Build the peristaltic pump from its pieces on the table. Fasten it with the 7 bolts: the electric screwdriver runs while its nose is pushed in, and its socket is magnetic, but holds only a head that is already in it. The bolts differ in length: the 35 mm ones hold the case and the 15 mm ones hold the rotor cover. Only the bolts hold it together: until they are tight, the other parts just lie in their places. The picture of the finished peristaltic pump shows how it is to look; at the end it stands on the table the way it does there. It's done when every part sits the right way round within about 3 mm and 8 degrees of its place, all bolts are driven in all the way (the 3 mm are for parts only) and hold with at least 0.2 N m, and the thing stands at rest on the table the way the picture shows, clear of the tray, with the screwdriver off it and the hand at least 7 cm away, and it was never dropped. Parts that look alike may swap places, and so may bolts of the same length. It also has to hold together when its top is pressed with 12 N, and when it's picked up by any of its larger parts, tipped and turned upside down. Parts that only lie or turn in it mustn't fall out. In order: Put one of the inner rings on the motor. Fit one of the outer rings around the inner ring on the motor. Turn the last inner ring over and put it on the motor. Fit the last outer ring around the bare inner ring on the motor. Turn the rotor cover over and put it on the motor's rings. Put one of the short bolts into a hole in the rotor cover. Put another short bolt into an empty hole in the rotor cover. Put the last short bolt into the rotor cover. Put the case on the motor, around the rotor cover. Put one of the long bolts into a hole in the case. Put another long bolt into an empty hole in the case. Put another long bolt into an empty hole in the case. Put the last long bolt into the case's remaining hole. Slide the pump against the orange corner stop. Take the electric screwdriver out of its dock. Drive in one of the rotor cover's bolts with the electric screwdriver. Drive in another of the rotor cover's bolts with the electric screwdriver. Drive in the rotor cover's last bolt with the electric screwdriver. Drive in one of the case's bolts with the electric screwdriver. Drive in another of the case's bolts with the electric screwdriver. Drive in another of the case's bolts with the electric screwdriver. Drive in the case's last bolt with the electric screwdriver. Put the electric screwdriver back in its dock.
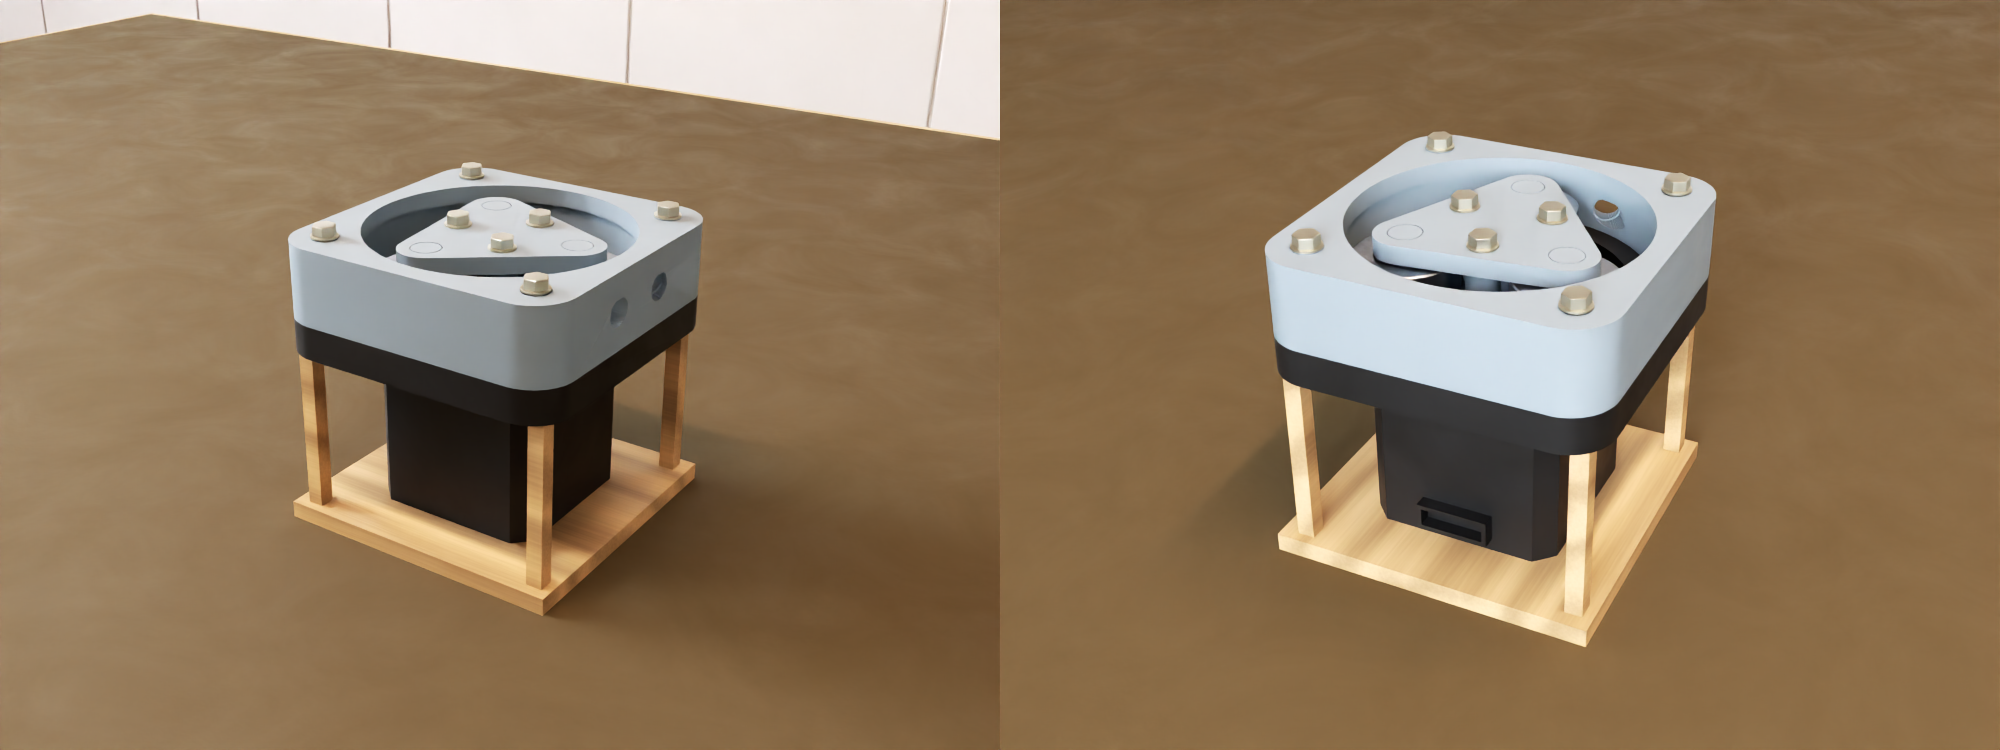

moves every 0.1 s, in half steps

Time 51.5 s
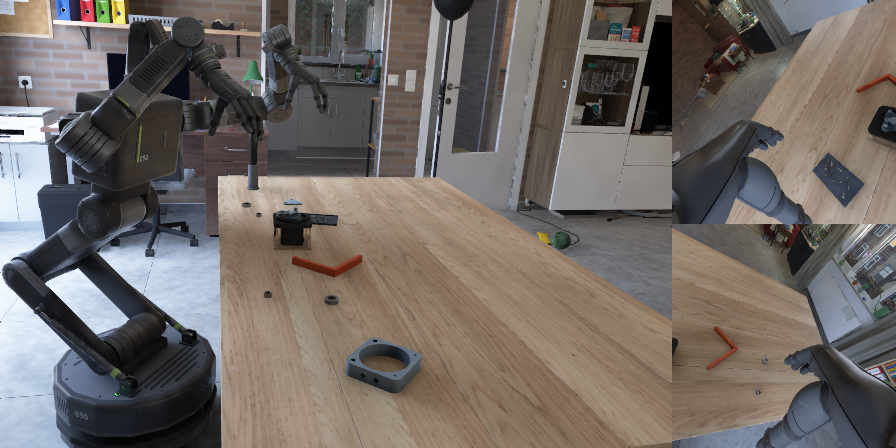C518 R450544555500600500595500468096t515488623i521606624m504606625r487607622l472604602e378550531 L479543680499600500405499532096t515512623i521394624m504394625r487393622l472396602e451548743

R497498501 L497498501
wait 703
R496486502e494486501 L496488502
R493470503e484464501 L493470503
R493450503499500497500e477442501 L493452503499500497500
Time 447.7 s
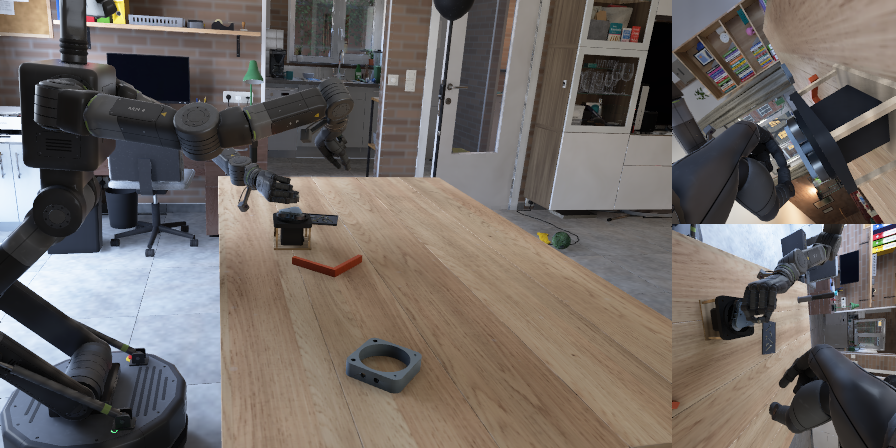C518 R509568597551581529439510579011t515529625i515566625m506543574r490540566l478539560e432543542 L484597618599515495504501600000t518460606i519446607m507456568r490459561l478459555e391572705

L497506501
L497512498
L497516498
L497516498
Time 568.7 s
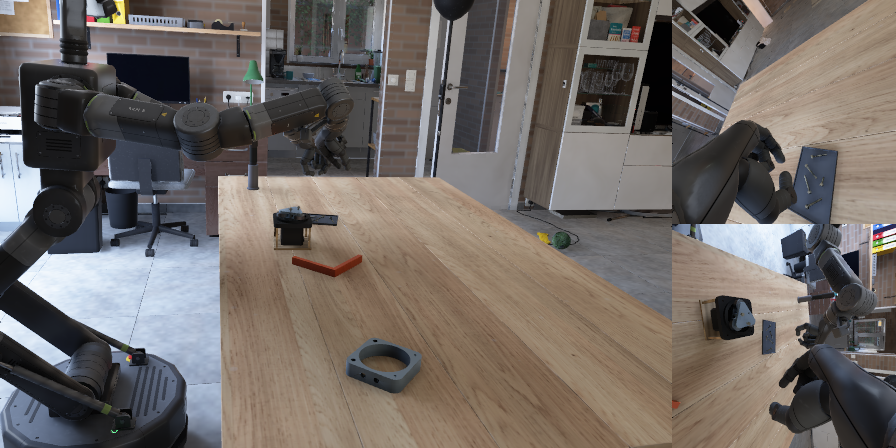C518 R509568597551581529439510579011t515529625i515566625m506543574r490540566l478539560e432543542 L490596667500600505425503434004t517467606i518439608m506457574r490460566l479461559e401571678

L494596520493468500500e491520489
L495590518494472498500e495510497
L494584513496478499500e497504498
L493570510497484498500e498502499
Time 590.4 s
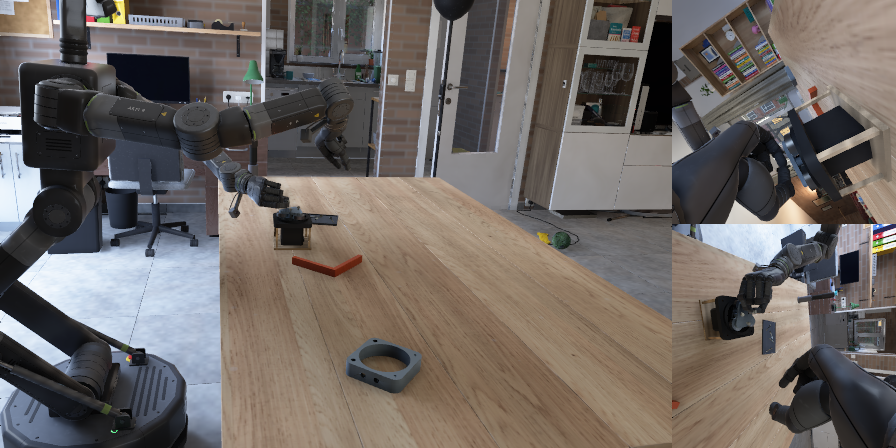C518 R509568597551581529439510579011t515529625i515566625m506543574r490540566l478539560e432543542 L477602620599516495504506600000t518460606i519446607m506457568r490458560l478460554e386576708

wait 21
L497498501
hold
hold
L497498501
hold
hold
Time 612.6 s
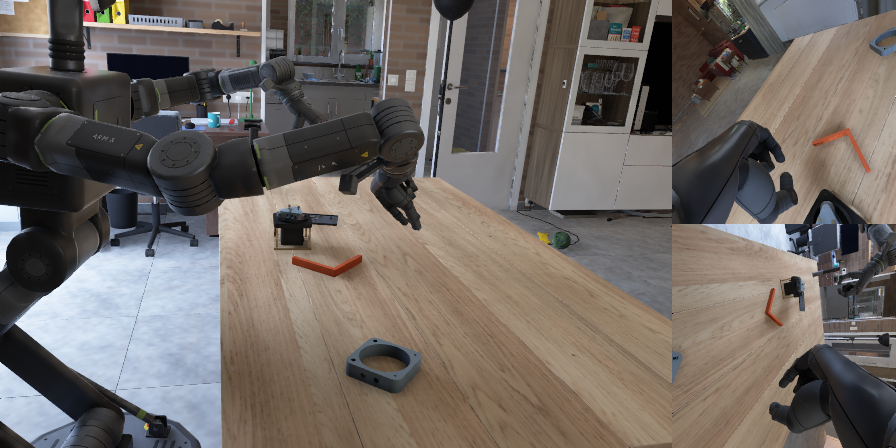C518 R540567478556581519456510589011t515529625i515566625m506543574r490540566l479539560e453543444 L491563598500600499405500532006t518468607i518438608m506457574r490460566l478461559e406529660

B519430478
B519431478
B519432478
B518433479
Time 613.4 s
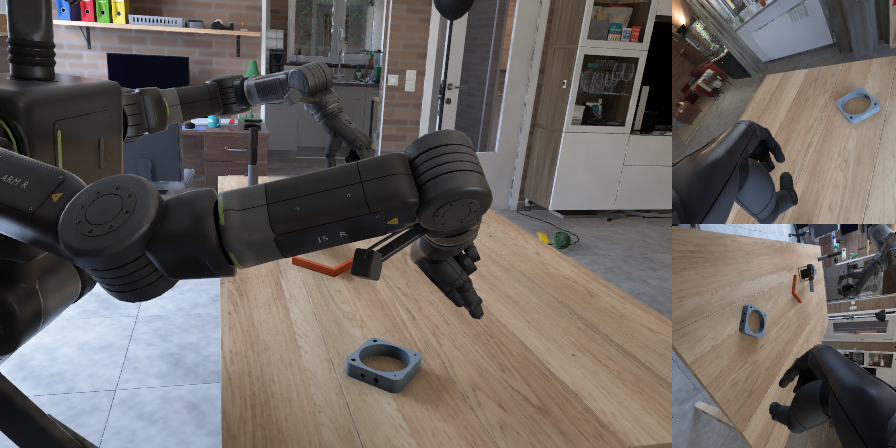C518 R547568403557581512467509594011t515529625i515566625m506543574r490540566l479539560e456543375 L512563529500600500410500543006t518468607i518438608m506457574r490460566l478461559e437529595

B515449483
B513454485
B512457487
L496498502 B510463489
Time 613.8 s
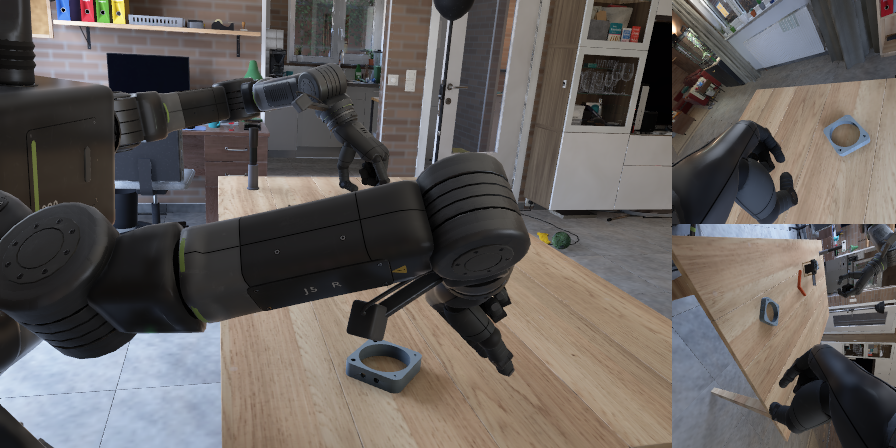C518 R547568371558581509472509595011t515529625i515566625m506543574r490540566l479539560e455543350 L519563498500600500412500548006t518468607i518438608m506457574r490460566l478461559e446529571

B509468490
B507473491
B506478493
B505485495
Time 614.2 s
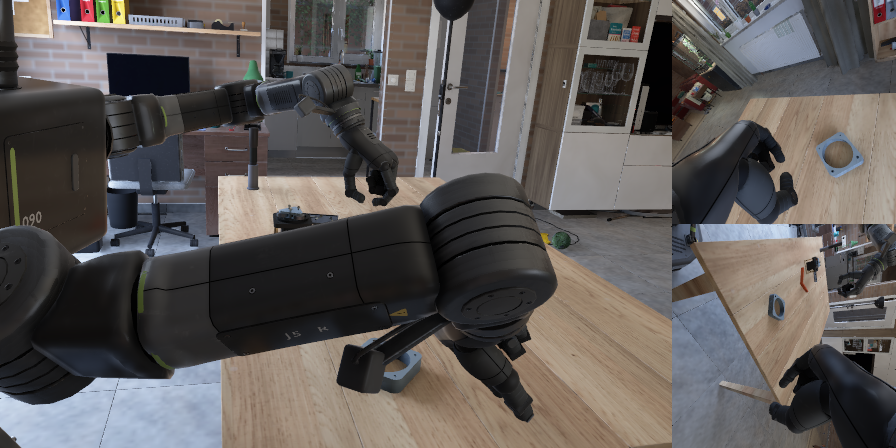C518 R546568355558581508474509596011t515529625i515566625m506543574r490540566l479539560e454543336 L521563483500600500413500550006t518468607i518438608m506457574r490460566l478461559e451529557

B503491497
hold
hold
hold
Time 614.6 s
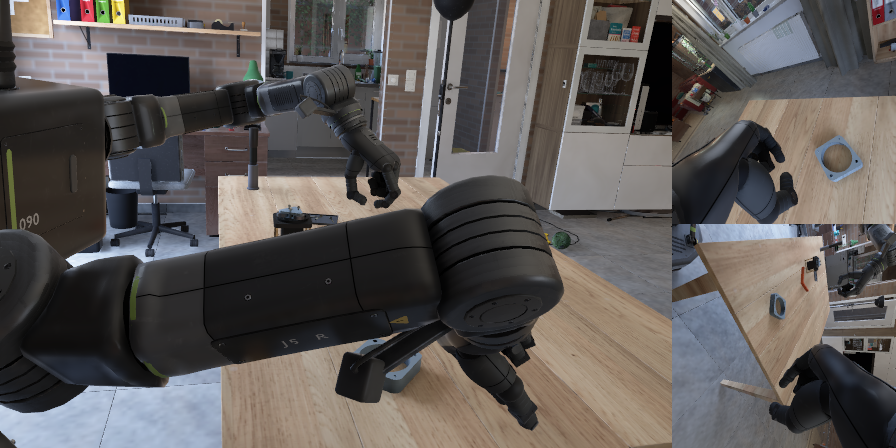C518 R546567354558581507474510596011t515529625i515566625m506543574r490540566l479539560e454543333 L522563482500600499414500550006t518468607i518438608m506457574r490460566l478461559e452529554

hold
hold
hold
hold
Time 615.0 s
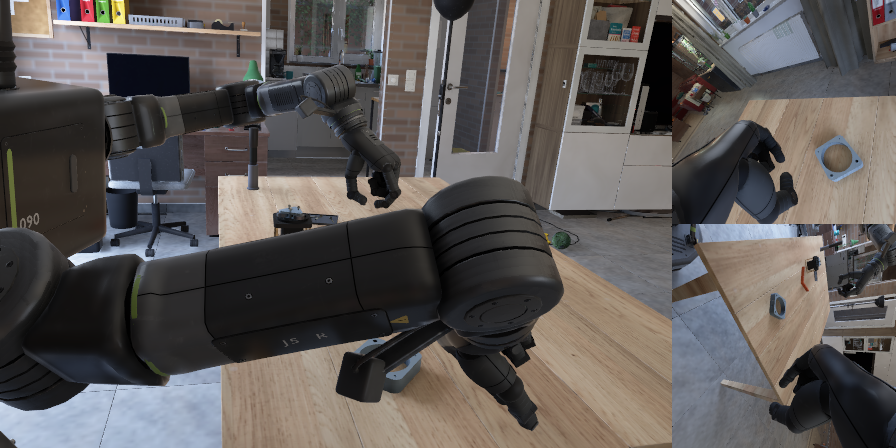C518 R546568354558581507475510596011t515529625i515566625m506543574r490540566l479539560e454543333 L522563482500600499414500550006t518468607i518438608m506457574r490460566l478461559e452529554

hold
hold
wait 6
Lt500503503i499496505m500500503
Lt500513513i499484514m499498518
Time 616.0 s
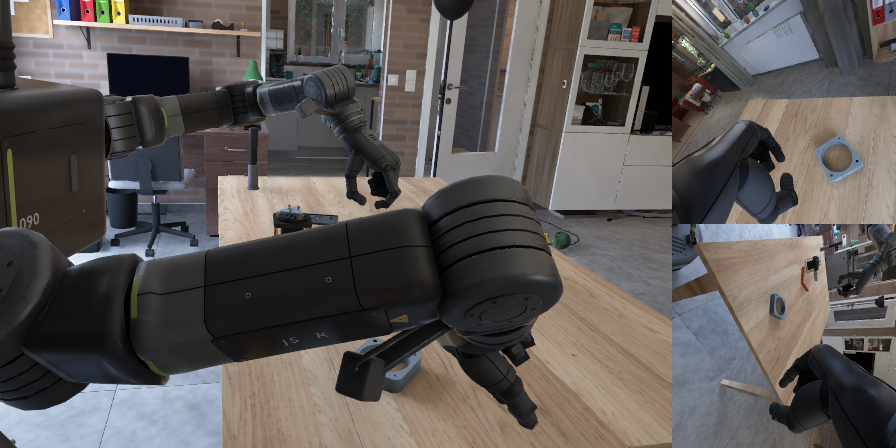C518 R546567354558581507474510596011t515529625i515566625m506543574r490540566l479539560e454543333 L522563482500600499414500550009t518470609i517436612m506457576r490460566l478461559e452529554

Lt501527518i501468517m498479541
Lt500537512i504464509m499446545
Lt499529504i506475502m501446530
Lt497516499i505489499m502460509
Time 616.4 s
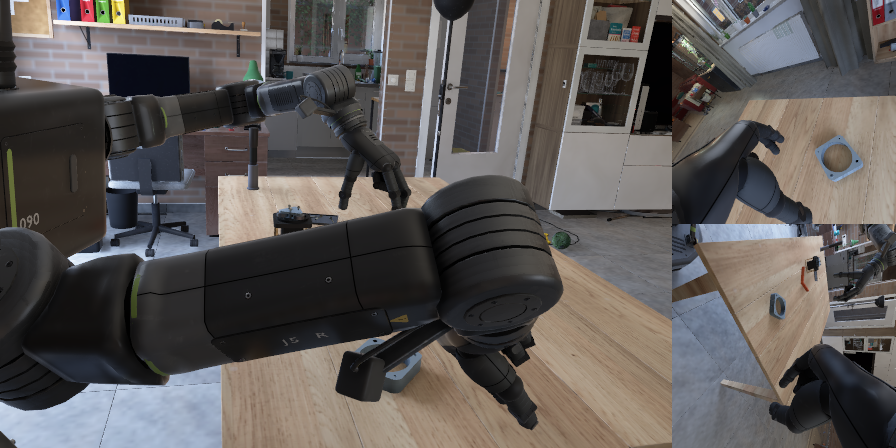C518 R546567354558581507474510596011t515529625i515566625m506543574r490540566l479539560e454543333 L522563482500600499414500550093t517508624i521396625m506405626r490460566l478461559e452529554

Lt497507498i503496499m501482500
hold
Li501499500
hold
hold
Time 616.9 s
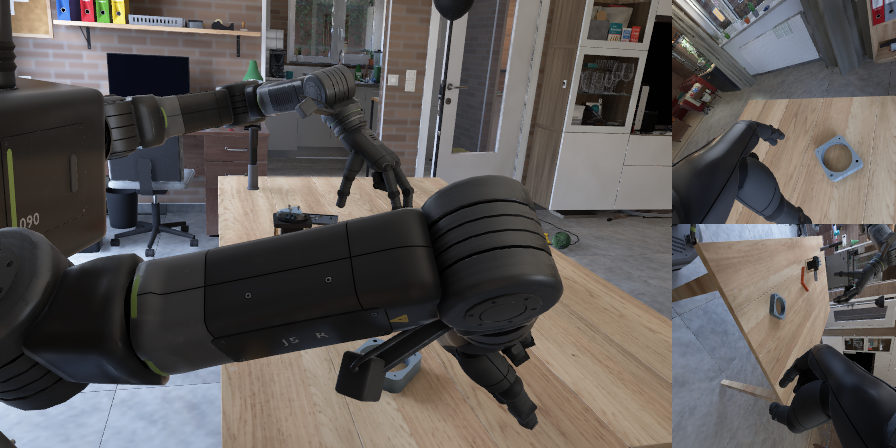C518 R546567354558581507474510596011t515529625i515566625m506543574r490540566l479539560e454543333 L522563482500600499414500550096t515512623i524394624m506394625r490460566l478461559e452529554

hold
Lt500491502i500506501m500503500
L497500498500504500500t500485502i500512501m500509500
L498504496500508500500t500484501i500514501m500512500
L497508493500516500500t500488500i500512500m500512500
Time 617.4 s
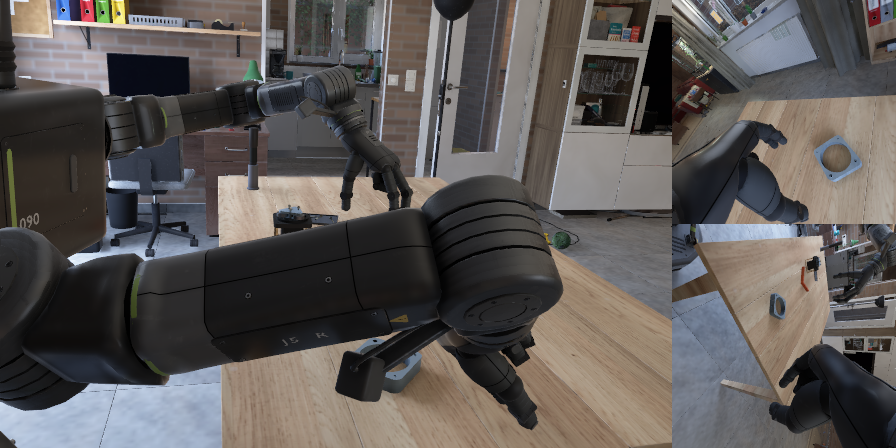C518 R546567354558581507474510596011t515529625i515566625m506543574r490540566l479539560e454543333 L522564482500600499415500553080t515499625i524406625m506402625r490460566l478461559e452529554

L496512492500522500500t500489500i500512500m500512500
L495516489500528500500t500487500i500511500m500512500
L496520488500532500500t500487500i500512500m500512500
L495522487500536500500t500496500i500506500m500512500
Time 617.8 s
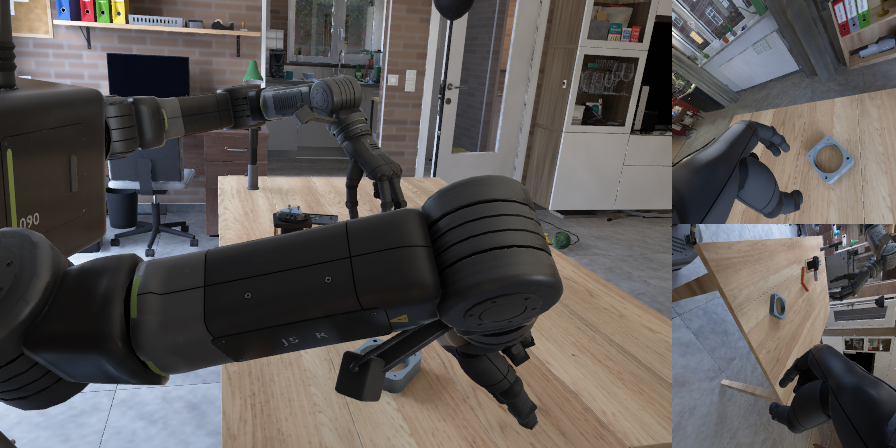C518 R546567354558581507475510596011t515529625i515566625m506543574r490540566l479539560e454543333 L521567480499600500427500568050t515484625i524421626m506417625r490460566l478461559e453531554

L496522485500538500500t500498500i500505500m500505500
L497522486500538500500t500498500i500503500m500505500
L496522488498538499500i500503500
L495524487498538499500t501497499i500503499
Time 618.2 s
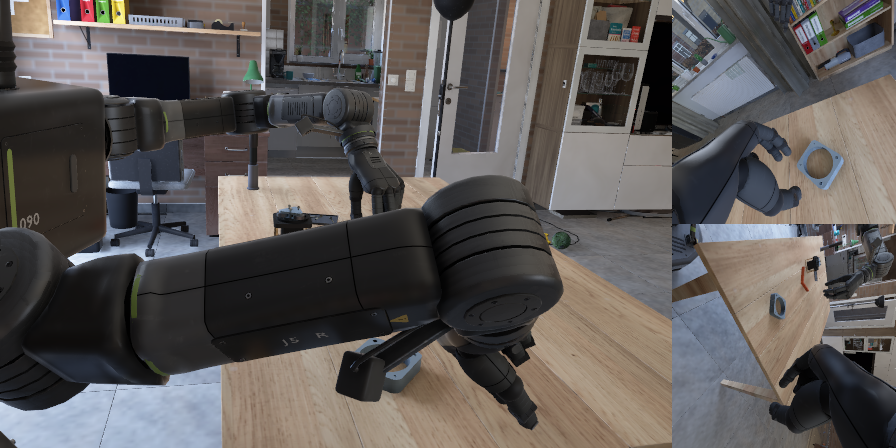C518 R546567354558581507474510596011t515529625i515566625m506543574r490540566l479539560e454543333 L521573477499600499448500585040t515481625i524426626m506425625r490460566l478461559e455533552

L495524487500538500500t501489498i499507499m500506499r500500498l500500498
L496524488500538500500t500499500i500499500m500501500r500500501l501500500e521506483
L497524486500538500500t500502501i500498501r500500501
L497522486501538498500l500500501
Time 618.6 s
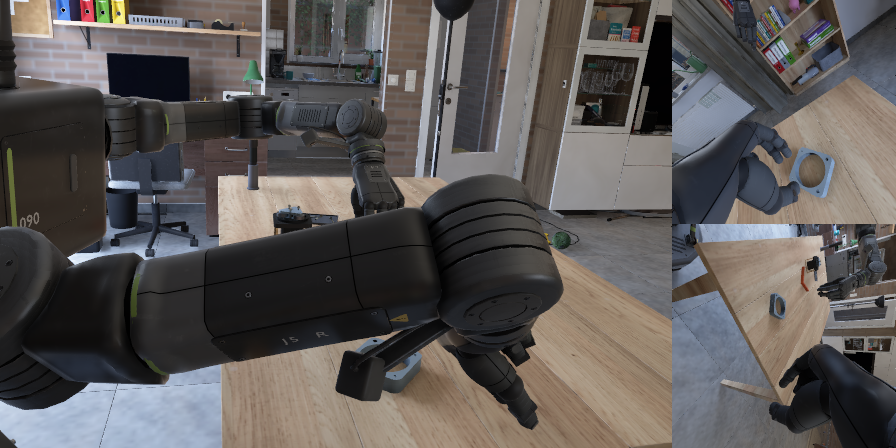C518 R546567354558581507475510596011t515529625i515566625m506543574r490540566l479539560e454542333 L521578474499600499473501596035t515477624i524428625m506428625r490460566l479461559e459535549

L497524486501538498500i500499500
L496522488500538500500t500501500
L495522487500538500500
L496522485500540500500
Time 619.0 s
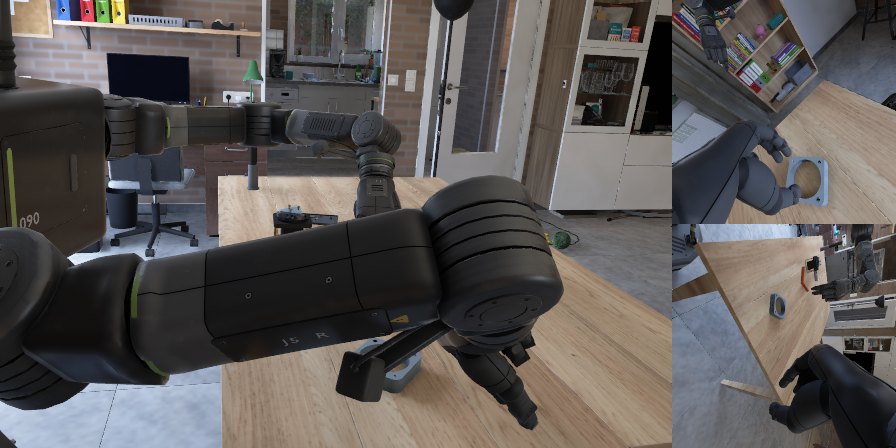C518 R546568354558581507474510596011t515529625i515566625m506543574r490540566l479539560e454542333 L521583472500600499500501600038t515480625i524427625m506427625r490460566l479461559e464538544

L496522485500540500500
L496522485500538500500
L495522487500536500500e527506468
L495522487500538500500
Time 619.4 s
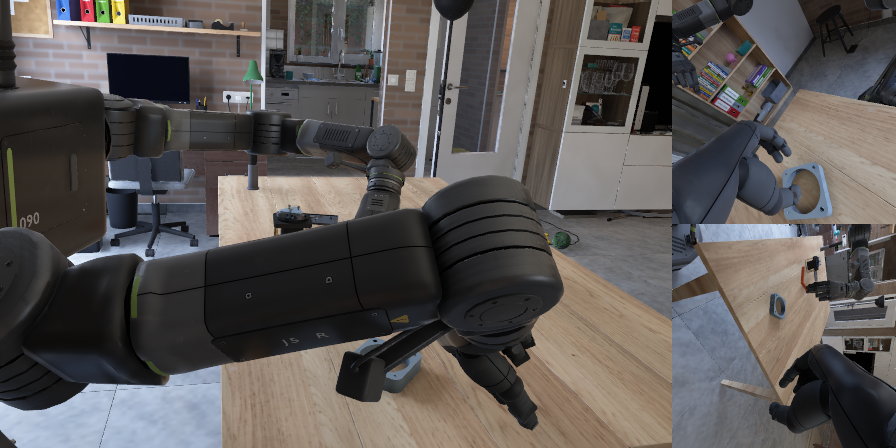C518 R546567354558581507475510596011t515529625i515566625m506543574r490540566l479539560e454542333 L520588468499600499528501596038t515480625i524427625m506427625r490459566l479461559e469541538

L495522487501538498500
L495524487503538499500
L495522487502538501500
L495522487500538500500
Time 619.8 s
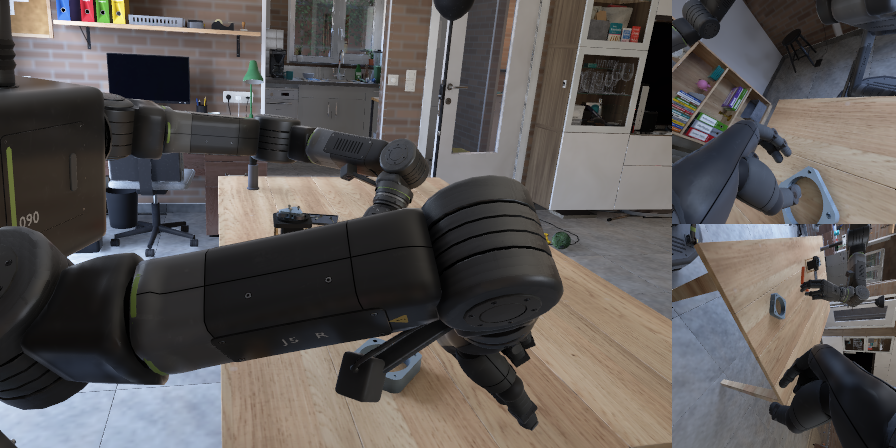C518 R546568354558581507475510596011t515529625i515566625m506543574r490540566l479539560e454542333 L520594466499600500553500585038t515480625i524427625m506427625r490459566l479461559e474543530

L496524488500538500500
L497524486500538500500
L497524486500538500500
L496524488501538498500e522504457
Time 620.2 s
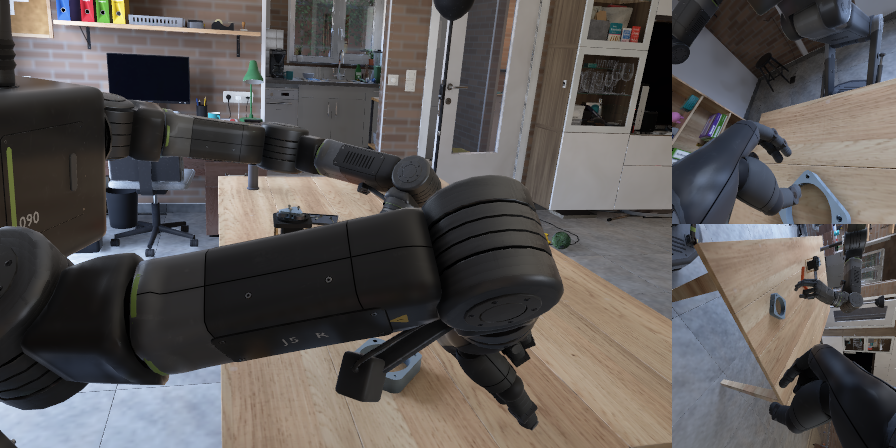C518 R546567354558581507474510596011t515529625i515566625m506543574r490540566l479539560e454542333 L519598463499600499572501570038t515480625i524427625m506427625r490459566l479461559e479546522

L496522488501538498500
L495522487500538500500
L495522487500538500500
L494526488503536499500
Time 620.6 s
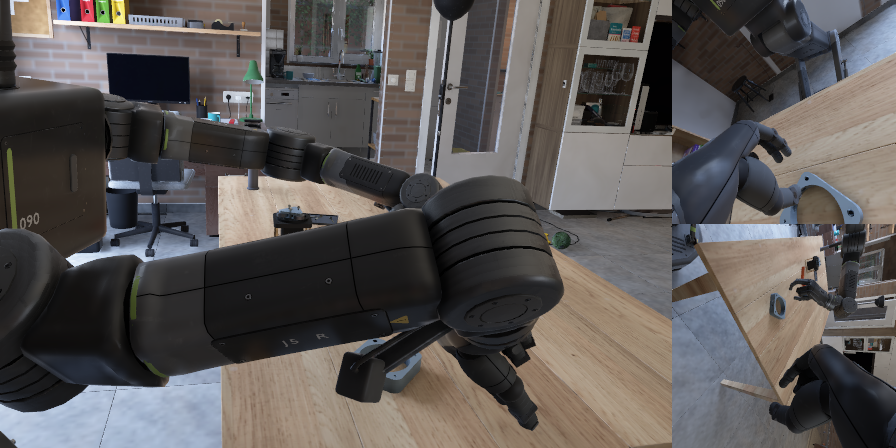C518 R546567354558581507475510596011t515529625i515566625m506543574r490540566l479539560e454542333 L519604460500600499588501548038t515480625i524427625m506427625r490459566l479461559e482547514

L495530489501532498500
L496536492500524500500
L496538495500518500500
L497538498500512500500
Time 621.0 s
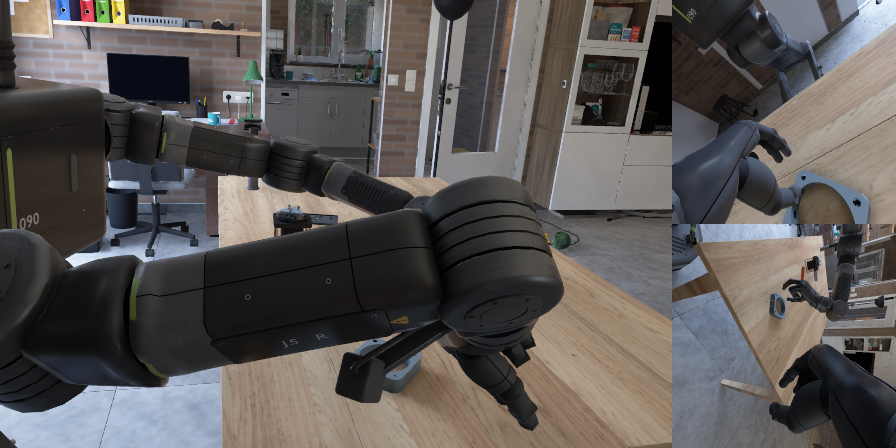C518 R546568354558581507475510596011t515529625i515566625m506543574r490540566l479539560e454542333 L518612458500600500596501527038t515480625i524427625m506427625r490459566l479461559e483551507

L498534499
L500526500
L500516500
L497506501e503496495
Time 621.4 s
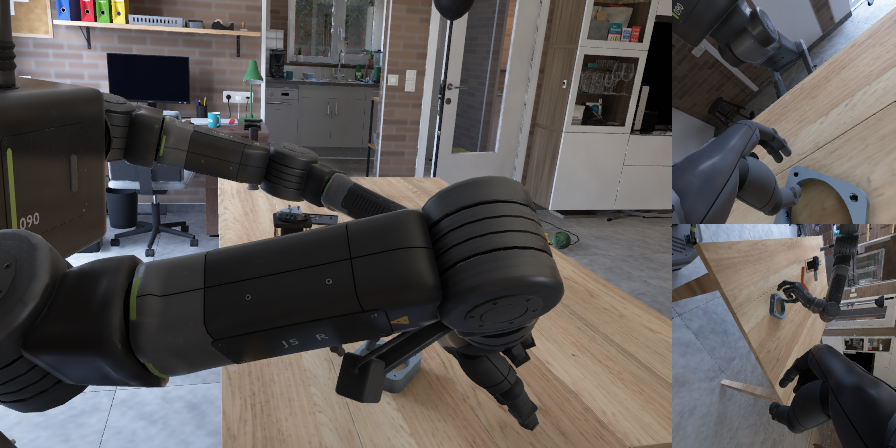C518 R546568354558581507474510596011t515529625i515566625m506543574r490540566l479539560e454542333 L518618458500600500597501524038t515480625i524427625m506427625r490459566l479461559e483554505

L497500501
hold
hold
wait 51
L497500501
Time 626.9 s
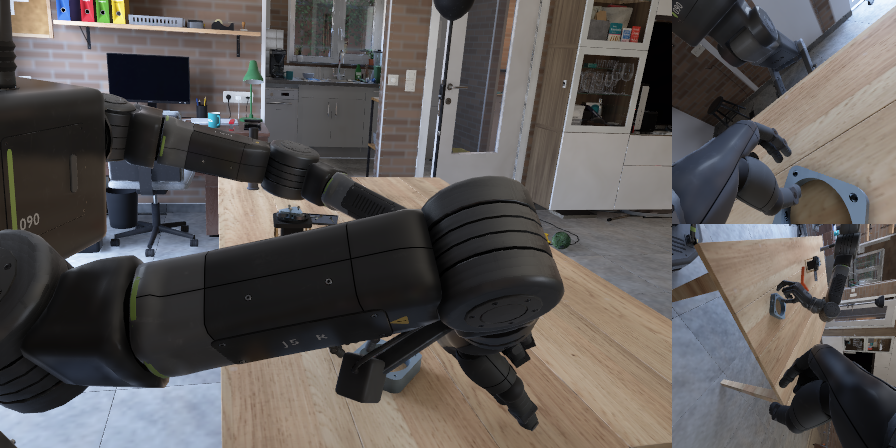C518 R546568354558581507474510596011t515529625i515566625m506543574r490540566l479539560e454543333 L518618458500600500597500524038t515480625i524427625m506427625r490459566l479461559e483553505

L497502501
L497508501
L500514500
L500518500501502498500
